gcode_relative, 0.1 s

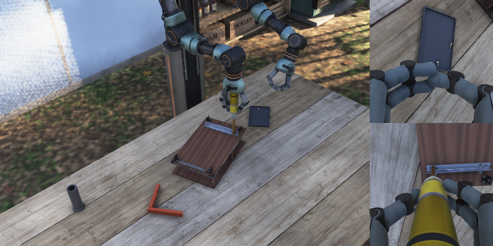R 503 -216 974, 1 1 -100, -93 -37 -1, 24, tips 0 -20 145, 12 21 146, -12 20 146. L 429 107 870, 0 -56 -83, -62 -65 44, 0, tips 0 5 129, 12 -3 129, -12 -4 130. Base. Camera 1500 -1147 2012, -64 44 -63, 62 78 -8

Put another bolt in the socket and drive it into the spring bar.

T1 G91 G1 X0.2 Y0.0 Z-0.5 A0.0 B0.0 C0.0 S8.8
